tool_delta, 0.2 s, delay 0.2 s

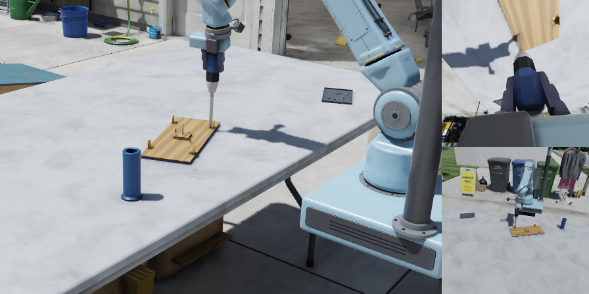R 14 494 1820, 7 99 16, -91 -1 41, 33. Base. Camera 680, 1 37 93, 100 -4 0

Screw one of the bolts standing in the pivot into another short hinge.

R502501503500500500467 B500500500
